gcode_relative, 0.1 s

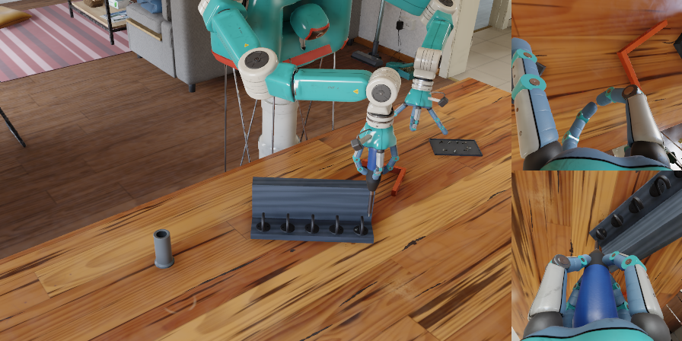R 589 -279 966, 1 1 -100, -75 66 0, 28, tips 0 -20 123, 20 0 123, 0 21 123, -22 0 122. L 432 136 853, 12 -31 -94, 57 -76 32, 4, tips 0 9 111, 96 0 108, 0 -9 111, -92 0 112. Base. Camera 1240 -1269 1702, -62 57 -54, 68 73 0

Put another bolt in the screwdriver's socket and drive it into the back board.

T1 G91 G1 X-0.9 Y-0.1 Z-8.2 A0.0 B0.0 C0.0 S13.2
T2 G91 G1 X2.3 Y16.6 Z-5.4 A2.4 B2.9 C8.2 S4.9
